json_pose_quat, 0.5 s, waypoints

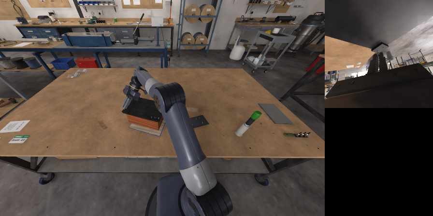R 509 389 219, -47 49 -74, -74 -67 3, 6. Base. Head 0 45. Camera 23 154 697, 70 0 -71, 0 -100 0
{"arm": {"position": [0.509, 0.389, 0.219], "rotation": [0.135, -0.850, 0.383, 0.336], "gripper": 0.006}, "base": [0.000, 0.000, 0.000], "head": [-0.001, 0.792]}

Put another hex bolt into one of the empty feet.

{"arm": {"position": [0.509, 0.389, 0.211], "gripper": 0.000}}
